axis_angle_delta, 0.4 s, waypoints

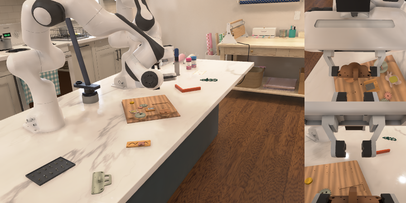R 500 -25 200, -41 88 -26, 89 44 8, 60. L 474 15 246, 37 -61 -70, -89 -44 -9, 20. Camera 1167 -1151 567, -50 80 -35, 86 51 -6

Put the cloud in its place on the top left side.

right position: 0.0 0.0 0.0; gripper: 5.2
left position: 1.6 -2.7 -3.1; rotation: -0.49 0.26 -0.83 0.4
